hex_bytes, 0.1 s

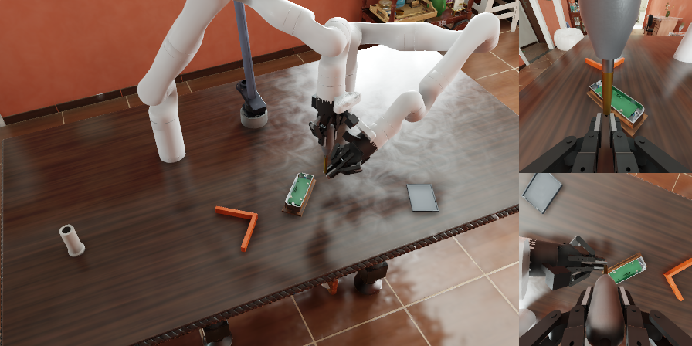R 156 899 1054, 1 100 0, -77 1 -64, 35. L 179 1049 1064, -79 47 -39, -44 0 90, 10. Camera 1132, -3 70 71, 100 4 0

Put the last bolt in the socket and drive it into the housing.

800800800800800800B34800800800800800800E1F
